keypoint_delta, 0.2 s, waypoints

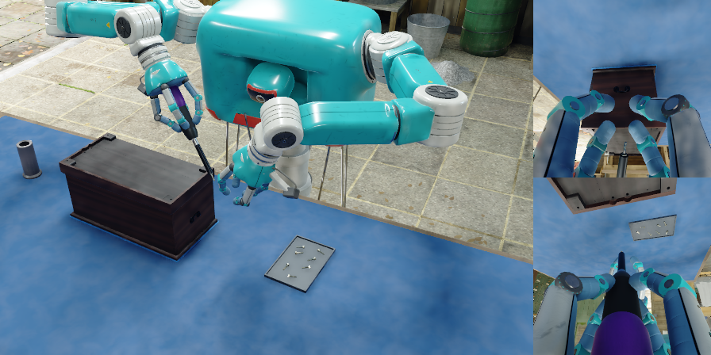R -156 546 994, 44 78 -45, 89 -43 14, 22, tips 0 -18 122, 18 0 122, 0 18 123, -18 0 123. L -55 652 909, -38 87 30, 10 36 -93, 24, tips 0 19 123, 19 0 123, 0 -19 123, -19 0 123. Base. Camera 837, 0 56 83, 100 0 0

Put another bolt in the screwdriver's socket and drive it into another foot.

R501472473485517533461533520t500524485i466500475m501466475r534500474 L520517489520509490509511489t500499500i500500500m500500500r500500499 B500500500
